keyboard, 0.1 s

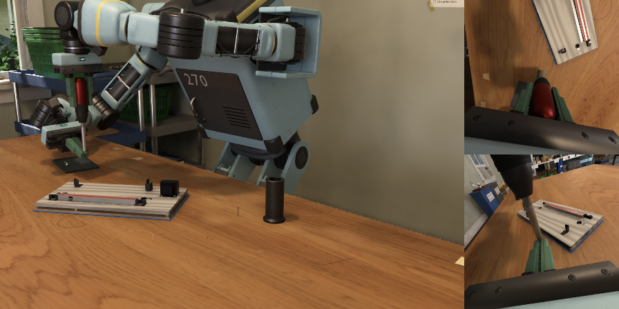R -392 333 1256, 67 36 -65, -70 0 -71, 1. L -383 196 1248, -1 100 0, -74 -1 -68, 33. Base. Camera 409, 0 26 97, 100 0 0

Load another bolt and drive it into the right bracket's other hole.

L> x10
